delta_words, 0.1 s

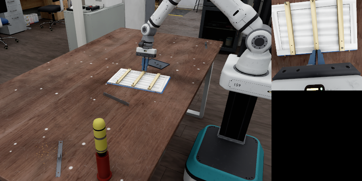R 51 572 1228, -10 96 -25, -93 0 36, 6. Base. Camera 603, 0 51 86, 100 0 0

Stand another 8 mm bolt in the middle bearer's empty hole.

R down 2 away 1 close 2
